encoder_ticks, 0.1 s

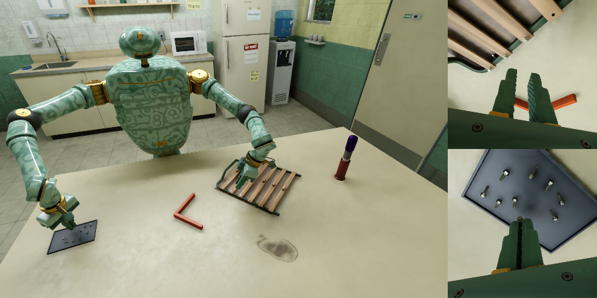R joints 104 40 -124 71 -98 82 -55, 557 -345 35, -13 -4 -99, 83 -55 -9, 2. L joints 71 40 -49 63 127 -121 -50, 579 299 92, -13 -39 -91, 95 -31 0, 15. Torso joints 258. Base. Camera 1193 99 692, -81 19 -55, 25 97 -3
3236,2508,641,2860,931,2976,1427,2,2855,2500,1490,2768,3487,676,1478,15,258,0,0,2048

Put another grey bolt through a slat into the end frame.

3227,2541,700,2924,962,2920,1442,5,2866,2481,1467,2822,3484,690,1558,15,258,0,0,2048
